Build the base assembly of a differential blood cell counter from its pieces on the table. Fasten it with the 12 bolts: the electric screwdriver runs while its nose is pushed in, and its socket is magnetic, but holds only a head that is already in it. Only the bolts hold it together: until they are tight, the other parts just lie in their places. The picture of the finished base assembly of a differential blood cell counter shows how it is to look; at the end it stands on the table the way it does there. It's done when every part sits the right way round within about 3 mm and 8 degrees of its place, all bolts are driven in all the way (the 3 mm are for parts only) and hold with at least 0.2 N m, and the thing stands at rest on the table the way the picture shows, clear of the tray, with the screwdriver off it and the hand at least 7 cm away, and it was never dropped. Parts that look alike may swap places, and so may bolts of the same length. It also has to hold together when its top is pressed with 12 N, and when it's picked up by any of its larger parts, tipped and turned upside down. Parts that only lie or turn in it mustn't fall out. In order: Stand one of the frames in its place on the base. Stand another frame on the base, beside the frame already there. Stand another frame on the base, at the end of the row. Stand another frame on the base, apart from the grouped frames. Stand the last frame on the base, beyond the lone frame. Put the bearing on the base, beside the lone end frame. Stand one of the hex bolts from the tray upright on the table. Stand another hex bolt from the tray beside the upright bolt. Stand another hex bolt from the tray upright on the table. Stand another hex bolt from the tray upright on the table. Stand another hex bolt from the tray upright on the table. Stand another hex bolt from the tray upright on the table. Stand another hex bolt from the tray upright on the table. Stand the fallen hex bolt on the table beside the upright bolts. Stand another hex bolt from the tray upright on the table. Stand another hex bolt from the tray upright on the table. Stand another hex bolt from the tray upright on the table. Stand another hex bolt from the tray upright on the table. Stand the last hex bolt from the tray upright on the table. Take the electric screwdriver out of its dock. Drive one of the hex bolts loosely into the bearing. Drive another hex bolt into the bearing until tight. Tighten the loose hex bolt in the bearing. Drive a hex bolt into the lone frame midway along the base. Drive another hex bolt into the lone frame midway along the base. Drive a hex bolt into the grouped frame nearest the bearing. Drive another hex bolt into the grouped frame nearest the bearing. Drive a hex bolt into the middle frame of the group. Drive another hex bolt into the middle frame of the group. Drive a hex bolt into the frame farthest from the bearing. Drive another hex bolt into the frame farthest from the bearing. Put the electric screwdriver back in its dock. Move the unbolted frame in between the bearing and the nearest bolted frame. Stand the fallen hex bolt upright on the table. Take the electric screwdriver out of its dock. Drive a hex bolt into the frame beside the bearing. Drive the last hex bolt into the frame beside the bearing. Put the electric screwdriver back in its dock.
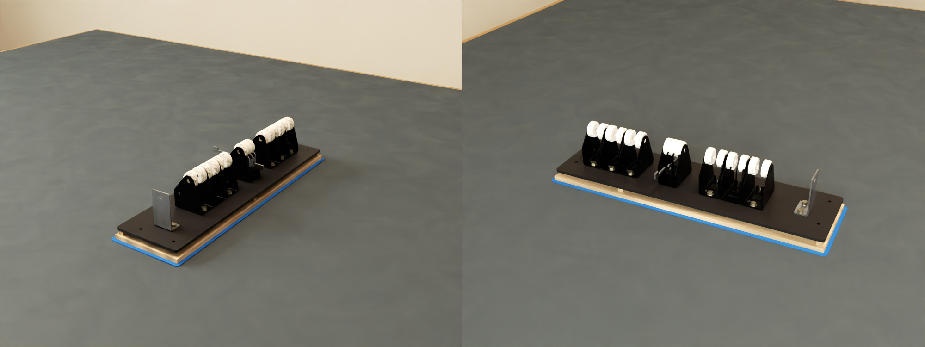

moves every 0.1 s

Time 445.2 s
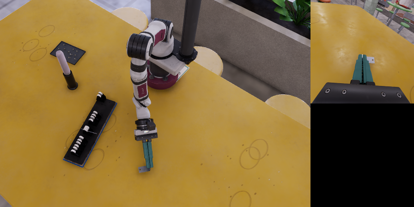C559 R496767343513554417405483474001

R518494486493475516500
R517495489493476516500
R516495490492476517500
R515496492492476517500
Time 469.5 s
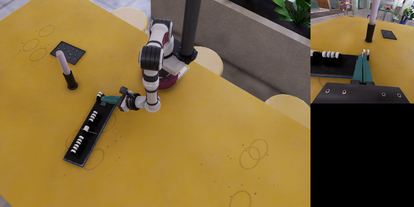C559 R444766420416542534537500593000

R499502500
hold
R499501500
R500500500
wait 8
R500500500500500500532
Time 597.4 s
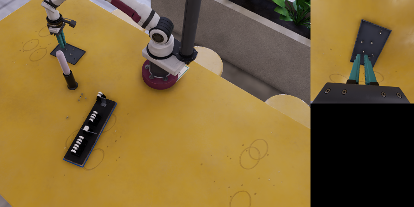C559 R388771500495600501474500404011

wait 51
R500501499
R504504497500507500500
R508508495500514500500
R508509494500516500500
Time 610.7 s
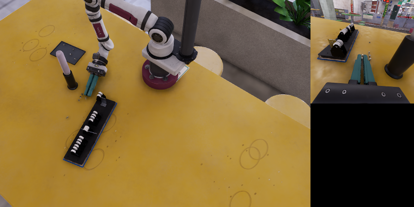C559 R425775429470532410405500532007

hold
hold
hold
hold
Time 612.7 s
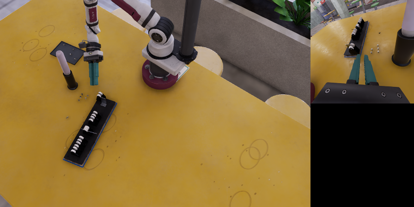C559 R433767439506550414413545520011

R500498522517499481500
R497497524519501482500
R493495528521503483500
R491494531522505485500
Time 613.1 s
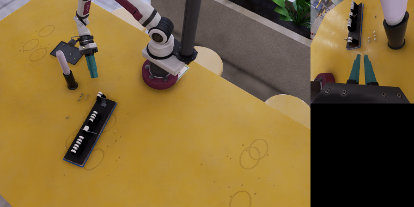C559 R433766449521567429427559534011

R487494534524507487500
R484495536525509490500
R478496537525511492500
R473497537525513495500
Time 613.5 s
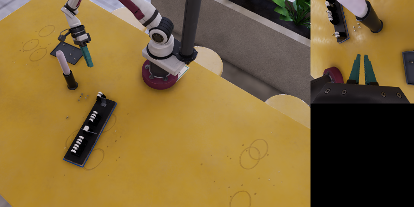C559 R426763464526584452442553562011

R470500537526515498500
R469502536525516500500
R467506536524517503500
R465509537523517506500
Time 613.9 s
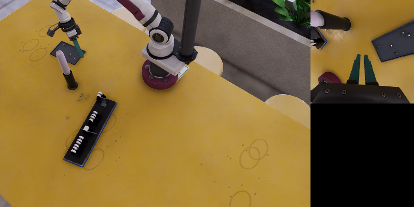C559 R414764479519596479459527587011

R466512533520516507500
R470516527517514508500
R479516518511510507500
R489512509506506504500
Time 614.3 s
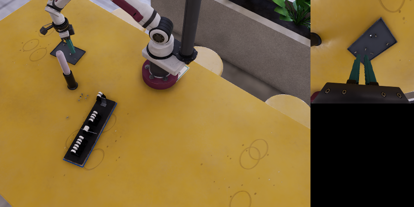C559 R402769491508600499476503597011

R497507504503502502500
hold
hold
hold
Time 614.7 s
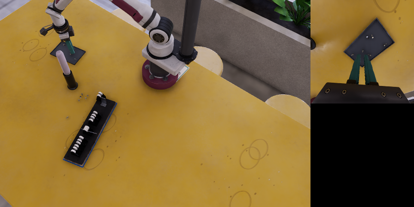C559 R401771492507600501478500597011

hold
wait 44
R498502500
R494504500
R491506499500501500500
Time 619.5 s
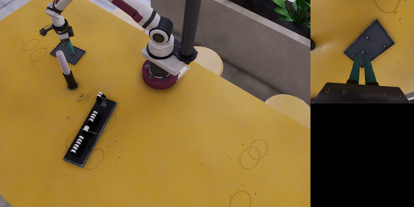C559 R400772492507600501478500597011

R489509499
R490509498
R494509499
R497507500
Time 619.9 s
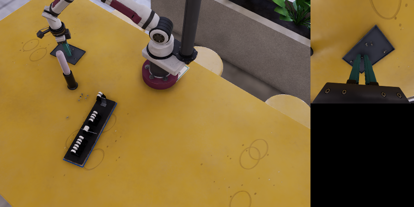C559 R396775491507600501478500598011

R498505500
hold
hold
R500500501500500500489
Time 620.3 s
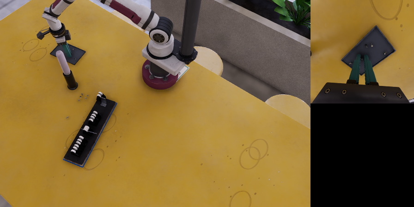C559 R396777491507600501478500598011

hold
hold
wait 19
R500499499
R502494498499499499500
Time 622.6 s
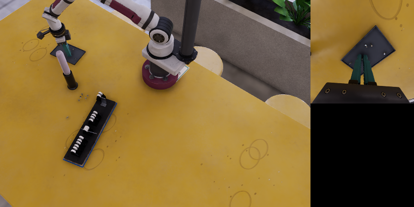C559 R396777491507600501478500598006

R507488496497498498500
R517484488492493496500
R528482479487488494500
R535481470481484493500
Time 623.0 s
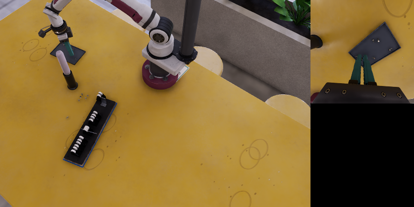C559 R402771486511599493470510595006

R538480464477482493500
R537480461475482495500
R534480460474482497500
R529481459473484500500
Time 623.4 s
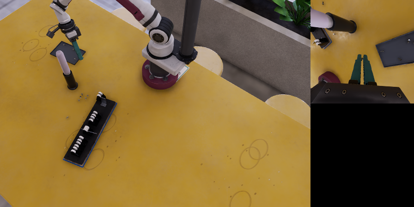C559 R417763471522592466449540576006

R525480459472485504500
R521481461472487507500
R517484462473489510500
R513489464473491513500
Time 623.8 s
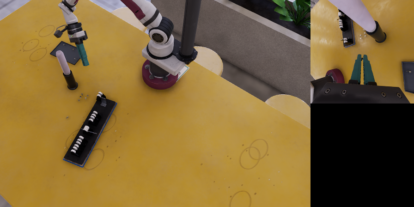C559 R425755455523576439433558546006

R509492465474494516500
R504497469476497519500
R500501473479499521500
R496506479482501522500
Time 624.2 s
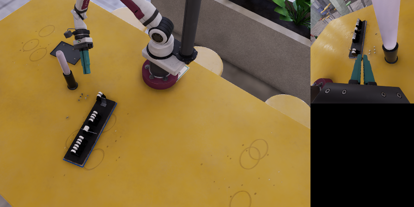C559 R427753443510556418416549524006

R494511483485503523500
R492516486488505523500
R490520489491506523500
R489523493494508523500
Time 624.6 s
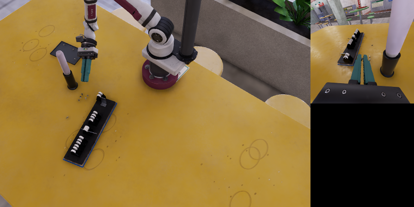C559 R424759436489540409406525522006

R490526497497509522500
R492528500500508517500
R494528501501505511500
R497522500501503505500
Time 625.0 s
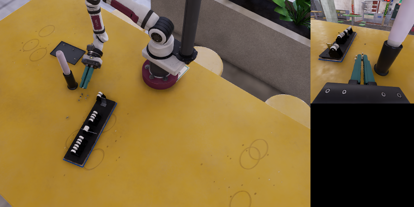C559 R420770436471532410405502531006

R499515499
R500508499
R500504499
hold
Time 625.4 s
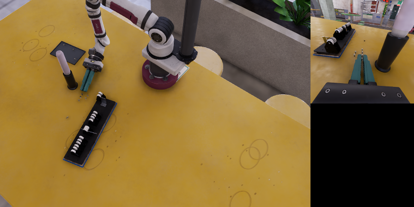C559 R420774435470532410405500532006

hold
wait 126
R500500500500500501515
R500500500500500501507
hold
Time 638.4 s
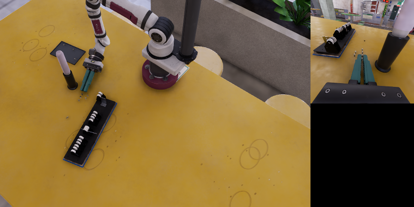C559 R420774435469532410405500532006

hold
hold
hold
hold
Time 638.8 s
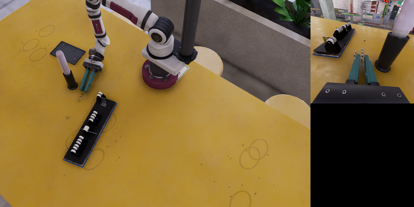C559 R420774435469532410405500532013

R501498502
R502495504
R503492506
R503488506500499500500
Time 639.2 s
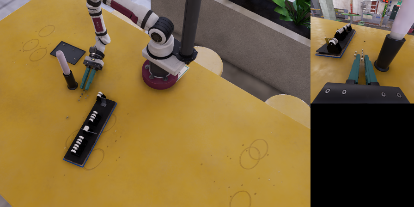C559 R421772437469532410405500532013

R504483504500498500500
R509477498502494501500
R519471488504488503500
R527468480506482506500
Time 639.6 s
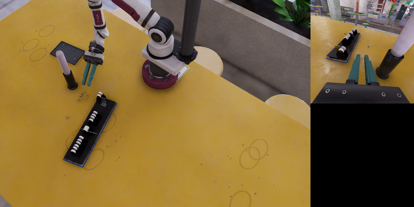C559 R426762435478535409402496521013

R532466476507478507500
R535467477508475508503
R535471481508473509500
R532475485508472510500
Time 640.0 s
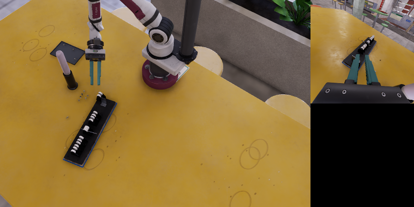C559 R440749426505546411402483486016

R527479489509473510495
R523482492509473511500
R520485496508473511500
R517489500508473511500
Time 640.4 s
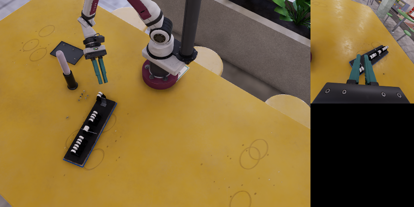C559 R449742424527560424418473449011

R512493503508474512500
R506497504508474512500
R500501504508474513500
R494504504508475513500
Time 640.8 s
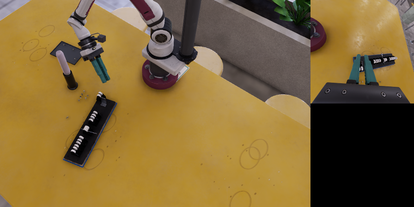C559 R451742425539574445448469421011

R489507504508476514500
R484511502507476514500
R479515499507475515500
R473518496506476515500
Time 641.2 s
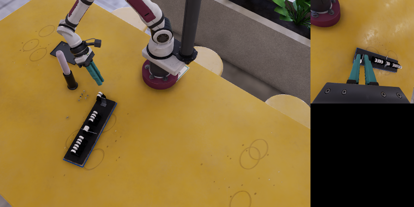C559 R444747426538586468485471405011

R468519493506476516500
R465520490506476517500
R463521486505477518500
R461522482504478517500
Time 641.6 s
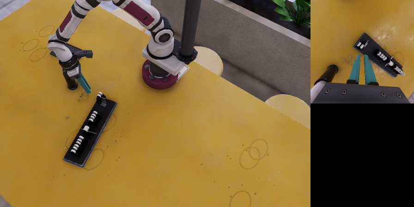C559 R430755421526596486523480405011

R459523476503478517500
R458523471503479517500
R459523468502480516500
R463523467501482515500
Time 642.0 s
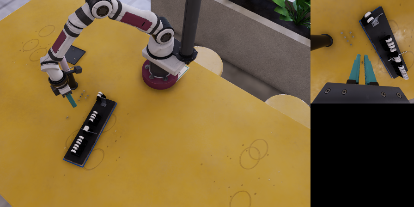C559 R413765409508600495554492416011

R469523470501484513500
R476520476500488511500
R486515485499494507500
R494509493499498503500
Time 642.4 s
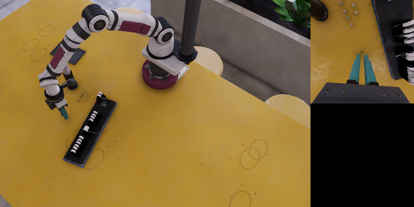C559 R405772401497600497566500425011

hold
hold
hold
hold
hold
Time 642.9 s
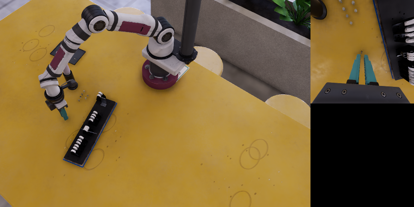C559 R405772401496600496566500425011

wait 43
R499500501500501501500
R489497505500507500500
R477493510500515500503
R468490516500523499500
